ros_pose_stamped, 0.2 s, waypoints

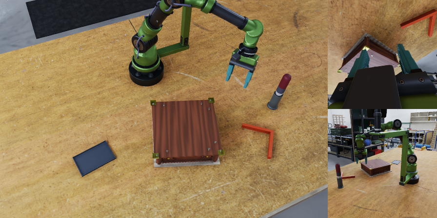R 343 263 184, 23 -25 -94, 82 58 5, 66. Camera 943 -341 1097, -53 24 -81, 41 91 1
pose: {position: {x: 0.3435, y: 0.2633, z: 0.1842}, orientation: {x: 0.457, y: 0.873, z: -0.059, w: 0.162}}
gripper: {position: 0.0663}

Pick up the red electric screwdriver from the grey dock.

pose: {position: {x: 0.3555, y: 0.3046, z: 0.1998}, orientation: {x: 0.533, y: 0.844, z: -0.007, w: 0.060}}
